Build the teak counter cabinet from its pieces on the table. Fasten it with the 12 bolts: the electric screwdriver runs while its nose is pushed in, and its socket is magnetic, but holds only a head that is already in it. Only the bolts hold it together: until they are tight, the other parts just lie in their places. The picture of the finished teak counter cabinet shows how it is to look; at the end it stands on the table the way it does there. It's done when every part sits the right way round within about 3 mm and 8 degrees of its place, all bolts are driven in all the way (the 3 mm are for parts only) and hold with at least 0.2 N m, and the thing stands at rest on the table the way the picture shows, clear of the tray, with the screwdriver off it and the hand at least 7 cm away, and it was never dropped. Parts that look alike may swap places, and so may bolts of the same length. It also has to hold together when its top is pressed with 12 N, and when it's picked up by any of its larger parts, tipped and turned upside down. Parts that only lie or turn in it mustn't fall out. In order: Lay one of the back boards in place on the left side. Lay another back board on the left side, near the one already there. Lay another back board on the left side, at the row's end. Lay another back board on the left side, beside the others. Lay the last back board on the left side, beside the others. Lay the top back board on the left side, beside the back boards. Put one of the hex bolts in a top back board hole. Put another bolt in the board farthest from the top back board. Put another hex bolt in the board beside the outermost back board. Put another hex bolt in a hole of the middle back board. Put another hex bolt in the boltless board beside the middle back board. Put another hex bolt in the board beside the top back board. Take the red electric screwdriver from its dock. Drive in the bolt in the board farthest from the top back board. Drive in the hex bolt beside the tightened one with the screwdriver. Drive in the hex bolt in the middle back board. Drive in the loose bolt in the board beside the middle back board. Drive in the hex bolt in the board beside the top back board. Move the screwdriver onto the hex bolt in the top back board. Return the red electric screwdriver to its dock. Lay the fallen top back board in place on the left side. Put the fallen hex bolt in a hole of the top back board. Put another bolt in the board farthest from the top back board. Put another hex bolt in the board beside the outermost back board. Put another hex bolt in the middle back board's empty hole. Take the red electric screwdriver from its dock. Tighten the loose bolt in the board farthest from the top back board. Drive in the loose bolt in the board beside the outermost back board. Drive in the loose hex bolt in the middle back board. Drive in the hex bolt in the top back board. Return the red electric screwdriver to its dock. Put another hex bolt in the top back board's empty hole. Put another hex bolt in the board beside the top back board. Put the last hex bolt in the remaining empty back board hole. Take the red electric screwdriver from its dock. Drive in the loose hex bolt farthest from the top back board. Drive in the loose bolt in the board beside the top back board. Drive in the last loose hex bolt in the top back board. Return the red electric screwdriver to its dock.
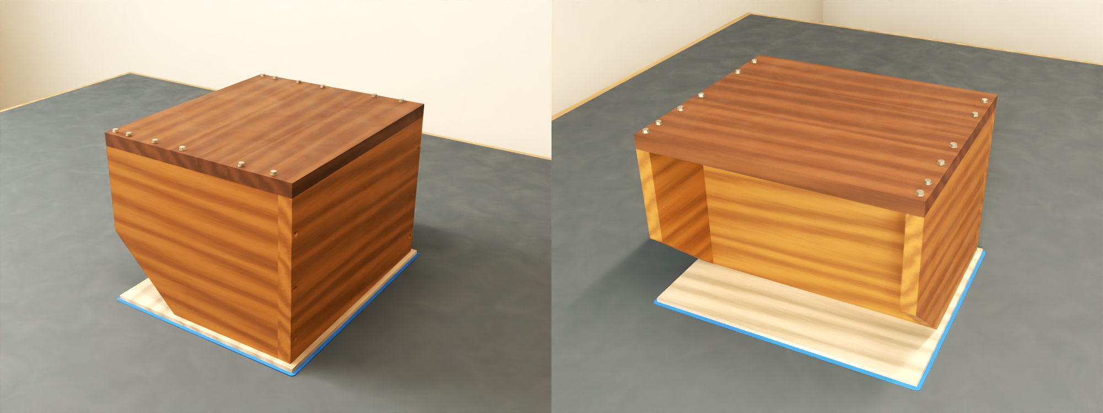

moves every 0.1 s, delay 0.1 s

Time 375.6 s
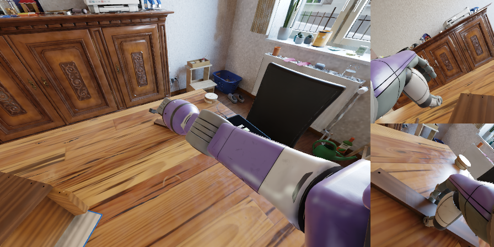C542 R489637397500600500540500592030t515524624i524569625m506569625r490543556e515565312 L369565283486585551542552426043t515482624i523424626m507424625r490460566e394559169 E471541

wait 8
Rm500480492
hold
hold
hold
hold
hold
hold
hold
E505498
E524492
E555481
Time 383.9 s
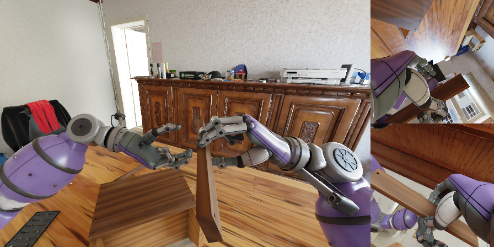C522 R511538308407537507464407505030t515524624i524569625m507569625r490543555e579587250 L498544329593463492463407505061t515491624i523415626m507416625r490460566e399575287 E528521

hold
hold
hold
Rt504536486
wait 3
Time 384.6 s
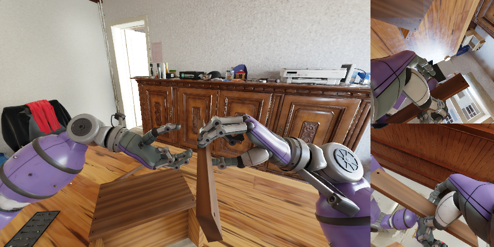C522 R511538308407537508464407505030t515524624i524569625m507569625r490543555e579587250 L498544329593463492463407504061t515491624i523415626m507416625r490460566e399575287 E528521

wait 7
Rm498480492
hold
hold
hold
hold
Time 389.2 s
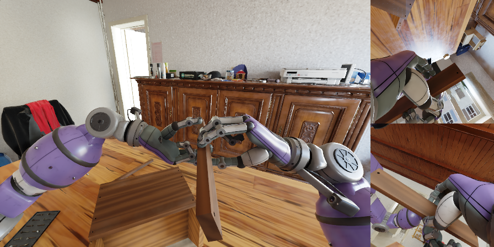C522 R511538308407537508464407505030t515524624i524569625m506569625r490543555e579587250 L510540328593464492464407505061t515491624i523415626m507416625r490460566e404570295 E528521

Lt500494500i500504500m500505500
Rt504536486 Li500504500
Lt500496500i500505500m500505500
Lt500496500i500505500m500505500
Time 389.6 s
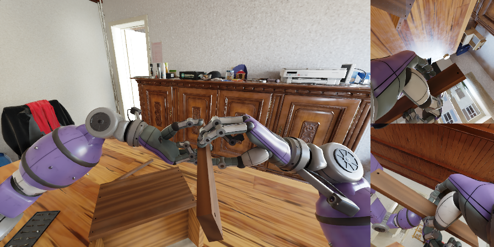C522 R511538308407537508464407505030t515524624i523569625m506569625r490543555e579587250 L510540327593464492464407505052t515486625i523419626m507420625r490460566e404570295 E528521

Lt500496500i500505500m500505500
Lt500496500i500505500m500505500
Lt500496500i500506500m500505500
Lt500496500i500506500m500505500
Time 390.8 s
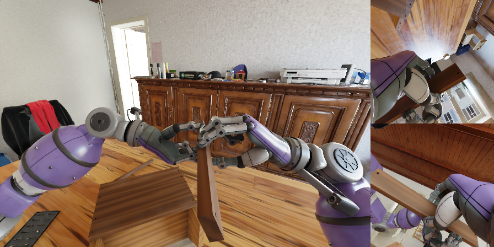C522 R511538308407537508464407505030t515524624i523569625m507569625r490543555e579587250 L510540327593464492464407505031t515476624i524431625m507431625r490459563e404570295 E528521

hold
Lr500500497
hold
Rt503530490i499487497m499484494 Lr500499497
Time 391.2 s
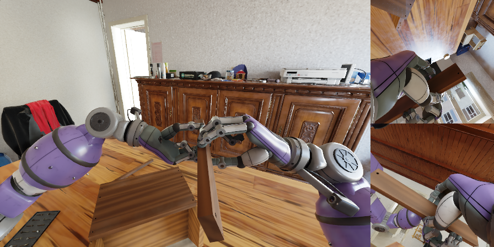C522 R511538308407537508464407505030t515524624i523569625m507569625r490543555e579587250 L510540327593464492464407505030t515477624i525431625m507431625r490459560e404570295 E528521

Rt501512497i500495499m500494498
Rt500499500i500501500m500501500 Lr500499498
Rt500499500m500501500 Lr500499498
Rt500499500i500502500m500502500
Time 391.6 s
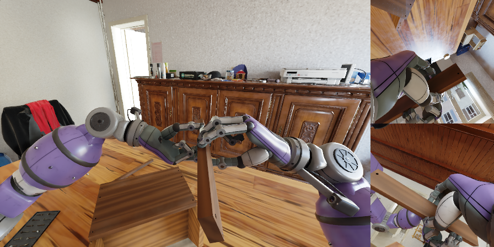C522 R511538308407537508464407505032t514522624i524569625m507569626r490543555e579587250 L510540327593464492464407505030t515477624i525431625m507431625r490458557e404570295 E528521

Rt500499500i500503500m500502500 Lr500499499
Rt501496500i500505500m500505500r500500501
Rt501491499i500511500m500509499r500499505
Rt501487499i500512500m500511499r500499506
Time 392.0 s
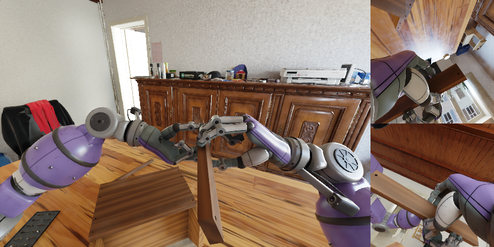C522 R511538308407537508464407505039t514518624i524573625m507573626r490543556e579587250 L510540328593464492464407505030t515476624i525432625m507431625r490457556e404570295 E528521

Rt501492500i500508500m500508500r500499505
Rt500497500r500499505 Lt506463486
Rt500502501r500499504
Rr500499503 Lm498519492
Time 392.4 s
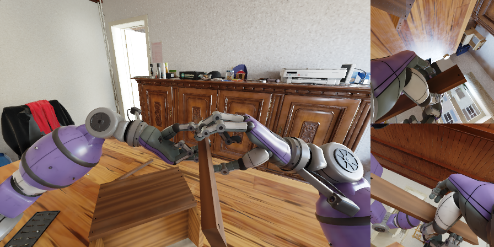C522 R511538308407537508464407505061t515508624i524584625m507583625r490541562e579587250 L510540328593464492464407505030t513476624i525432625m507431625r490457556e404570295 E528521

Rr500499502 Lt507463485
hold
Li496520493
hold
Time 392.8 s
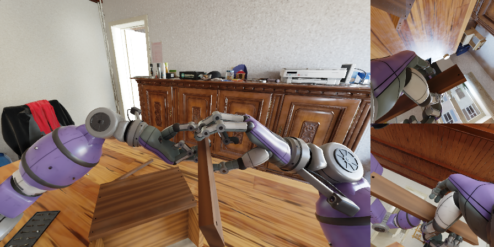C522 R511538308407537508464407505058t515510625i524584625m507583625r490540566e579587250 L510540327593464492464407505030t514477624i525432625m506431625r490457556e404570295 E528521

hold
hold
hold
hold
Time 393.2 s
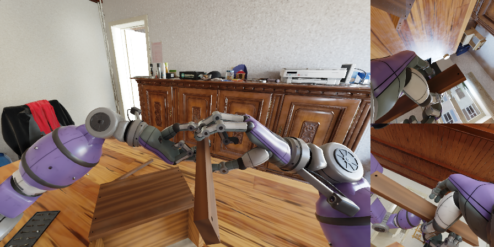C522 R511538308407537508464407505058t515510625i524584625m507583625r490540566e579587250 L510540327593464492464407505030t515477624i524432625m506431625r490457556e404570295 E528521

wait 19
R503498500
R509496500e506496498
R518493499 Lm500519492
R526490498
R530492498500503499500
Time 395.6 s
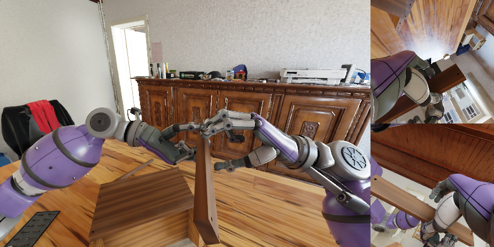C522 R516537308407537508464407505058t515510625i524584625m507583625r490540566e581586249 L510540328593464492464407505030t515477624i524432625m506431625r490457556e404570295 E528521

R532496498499506497500
R534504499499511493500e527493479 L504500500500500501500
R537510500499517490500 L511501501502501502500
R539514500499521489500 L523502502505503505500
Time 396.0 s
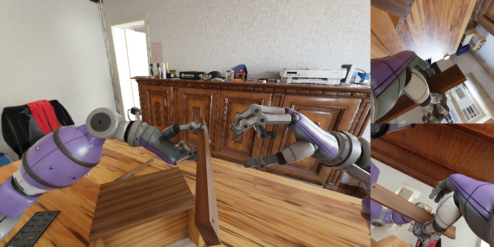C522 R530535308411542516459409510058t515510625i524584625m507583625r490540566e590583244 L511540328593464492465407505030t515477624i524432625m507431625r490457556e404570295 E528521

R541517500499523488500 L535503503507504508500
R540517500499523488500 L543504505509505510500
R540518500499524489500 L548505507511507512500
R541517500500525490500 L550506508513508514500
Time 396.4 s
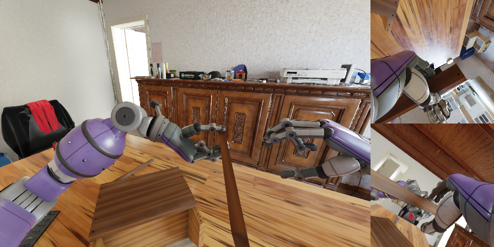C522 R548543309429556543450417527058t515510625i524584625m507583625r490540566e602581227 L525542329595475483475403497030t515477624i524432625m507431625r490457556e417570306 E528521

R542518499500525491500e517491455 L548508509514508515500
R543518497500525492500 L544509509515509516500
R544519496501526493500 L541509509516510517500
R542519495501525494500 L534509508515510516500
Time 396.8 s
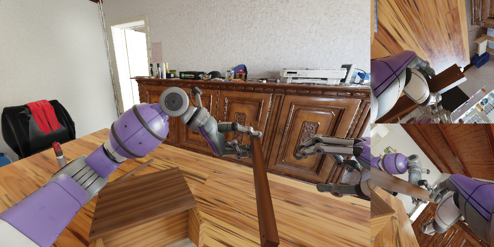C522 R567551309459565564453424546058t515510625i524584625m507583625r490540566e610578208 L546547332595502467494403478030t515477624i524432625m507431625r490457556e442563318 E528521

R541518494501524496500 L527509508515510515500
R540517493500523498500 L520509508515510515500
R541517491500523499500 L517510508516511516500
R543517488500524500500 L513511508517511517500
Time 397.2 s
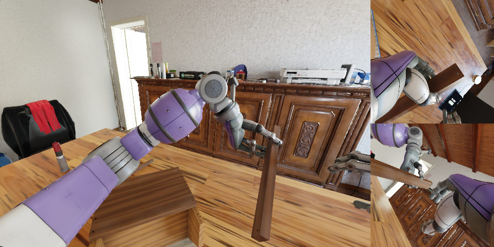C522 R587559307488566574469426560058t515510625i524584625m507583625r490540566e612573190 L558552335584532457511411455030t515477624i524432625m507431625r490457556e460552321 E528521

R543517487499524502500 L508512507517511517500
R544516485497523505500 L502512507517512516500
R545516482495523508500 L498513508517512516500
R543514479493521511500e487520494 L494513507517511515500
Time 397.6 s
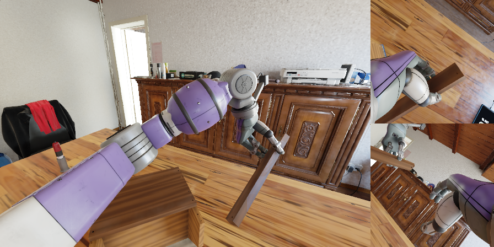C522 R607566301512567573494427568058t515510625i524584625m507583625r490540566e607578180 L561558338564563456521430431030t515477624i524432625m507431625r490457556e471544321 E528521

R541512477491520513500 L490513506517512515500
R536510476490517514500 L485514506517512516500
R532507476489513514500 L482514506518512516500
R522505482491509511500 L479514506517512515500
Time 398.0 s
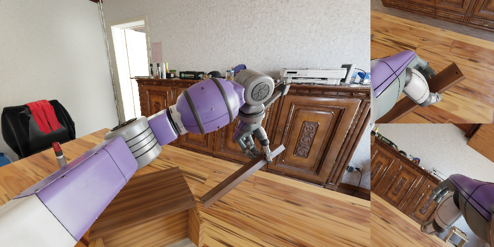C522 R624572291518578560527437573058t515510625i524584625m507583626r490540566e604582177 L556565342539586466520456412030t515477624i524432625m507431625r490457556e473540320 E528521

R512502489495505507500 L477514505516512515500e486495502
R505501495497502503500 L473515506517512515500
L472514505516511514500
L475513503513509511500
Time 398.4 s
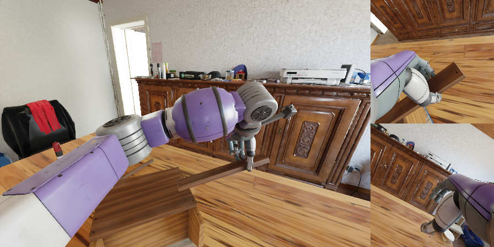C522 R631574286513585552540448576058t515510625i524584625m507583626r490540566e606578175 L545572345514598486509484402030t516477624i524432625m507431625r490457556e467539321 E528521

L483508502509507508500
L491504502505504505500
L497501501
hold
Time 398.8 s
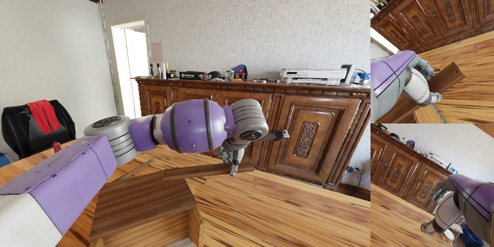C522 R631574285513585551540448576058t515510625i524584625m507583626r490540566e606578175 L536577347501600500500500400030t516477624i524432625m507431625r490457556e461540322 E528521

hold
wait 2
B498499502
B488496512
B474492527
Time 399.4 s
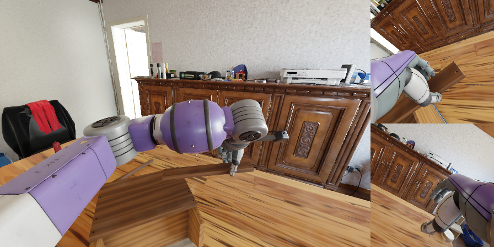C522 R631574285513585551540448576058t515510625i524584625m507583626r490540566e606578175 L536577347500600500500500400030t516477624i524432625m507432625r490457556e461540322 E528521

Lt504462485 B461487541
B451484551
B448482554
B451483551
